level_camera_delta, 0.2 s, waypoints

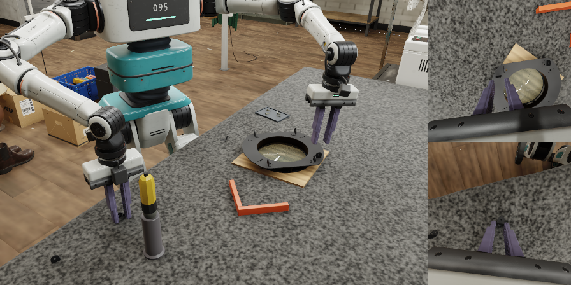R -234 626 738, 0 100 1, 83 0 56, 21. L 312 539 973, -6 100 5, -99 -5 -14, 27. Base. Camera 1400, 0 49 87, 100 0 0

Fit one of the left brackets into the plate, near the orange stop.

R501487501500500500498 L497498500499501500502
